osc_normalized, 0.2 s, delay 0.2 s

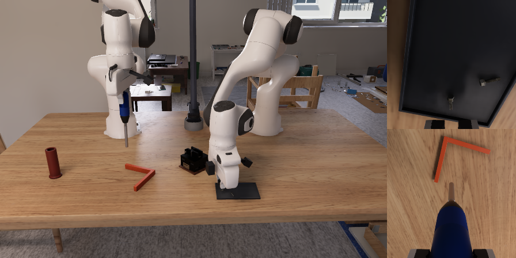R 471 -259 309, 0 -1 -100, 98 -17 0, 34. L 599 75 38, 0 0 -100, 97 23 0, 11. Camera 1541 -49 631, -92 3 -38, 3 100 0

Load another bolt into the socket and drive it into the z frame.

[0.000, 0.000, 0.000, 0.000, 0.000, 0.000, 1.00, 0.014, 0.030, 0.009, -0.005, 0.002, 0.413, 0.73]
